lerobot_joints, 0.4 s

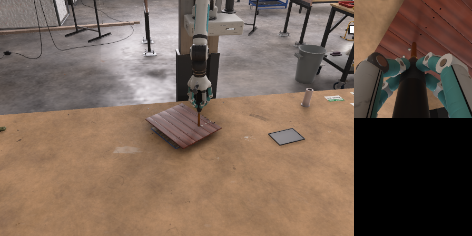R joints 15 51 89 3 40 149, 630 -137 178, 0 4 -100, -97 -23 -1, 27, tips 0 -21 147, 20 -6 147, 12 18 146, -13 18 147, -21 -7 146. Torso joints 822. Base. Camera 1743 -397 864, -82 11 -56, 14 99 0
{"j1.pos": 14.6, "j2.pos": 51.3, "j3.pos": 89.4, "j4.pos": 3.5, "j5.pos": 39.7, "j6.pos": 149.2, "grip.pos": 17, "thumb_x.pos": 0.0, "thumb_y.pos": -20.7, "thumb_z.pos": 146.8, "index_x.pos": 19.9, "index_y.pos": -6.4, "index_z.pos": 146.7, "middle_x.pos": 12.4, "middle_y.pos": 17.6, "middle_z.pos": 146.5, "ring_x.pos": -13.2, "ring_y.pos": 17.8, "ring_z.pos": 146.7, "little_x.pos": -20.6, "little_y.pos": -6.6, "little_z.pos": 146.4, "t1.pos": 822.1, "forward.pos": 0.0, "left.pos": 0.0, "turn_left.pos": 0.0}

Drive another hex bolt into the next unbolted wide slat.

{"j1.pos": 14.6, "j2.pos": 52.4, "j3.pos": 89.3, "j4.pos": 3.5, "j5.pos": 38.8, "j6.pos": 149.2, "grip.pos": 8, "thumb_x.pos": -3.0, "thumb_y.pos": 4.3, "thumb_z.pos": 131.8, "index_x.pos": -7.1, "index_y.pos": 1.3, "index_z.pos": 128.8, "middle_x.pos": -7.3, "middle_y.pos": -4.7, "middle_z.pos": 127.5, "ring_x.pos": 4.5, "ring_y.pos": -15.3, "ring_z.pos": 119.8, "little_x.pos": 13.4, "little_y.pos": 7.4, "little_z.pos": 120.4, "t1.pos": 822.0, "forward.pos": 0.0, "left.pos": -0.1, "turn_left.pos": 0.0}
